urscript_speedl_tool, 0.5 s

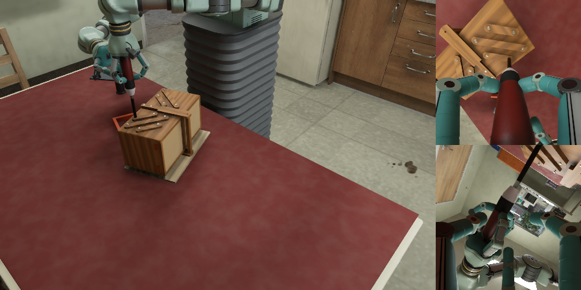R -320 508 1075, 63 10 -77, 77 0 64, 69, tips 0 -43 146, 37 21 147, -37 21 147. L -282 516 1009, 1 100 -2, -51 -1 -86, 25, tips 0 22 132, 18 -10 131, -17 -9 131. Base. Camera 835, 0 61 79, 100 1 0

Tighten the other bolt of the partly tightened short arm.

speedl(in_tool([0.029, -0.002, 0.104, 0.01, 0.00, 0.00]), a=5) # right
rq_move(136) # right
set_thumb([0.000, 0.004, -0.001]) # right
set_index([-0.004, -0.002, 0.000]) # right
set_middle([0.005, -0.003, 0.000]) # right
speedl(in_tool([0.000, 0.000, 0.000, 0.00, 0.00, 0.00]), a=5) # left
rq_move(236) # left
set_thumb([0.000, 0.000, 0.000]) # left
set_index([0.000, 0.000, 0.000]) # left
set_middle([0.000, 0.000, 0.000]) # left
set_base([0.000, 0.000, 0.000])
